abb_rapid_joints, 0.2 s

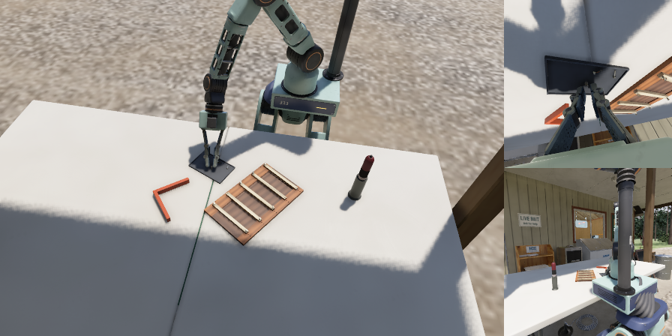R joints 49 32 -6 129 92 34 36, 404 -284 34, 58 6 -81, -9 100 1, 13. Torso joints 279. Base. Camera 1290 -49 1035, -66 -6 -75, -15 99 5
MoveAbsJ [49.2,32.1,-6.2,128.9,91.5,33.6,35.6], vmax, fine, tool0;
g_MoveTo 13.3;
Set_torso [278.8];
Set_base [0.0,0.0,0.0];

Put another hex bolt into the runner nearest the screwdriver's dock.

MoveAbsJ [49.2,32.7,-6.1,129.0,92.8,33.5,34.3], vmax, fine, tool0;
Set_base [0.0,-0.1,0.0];
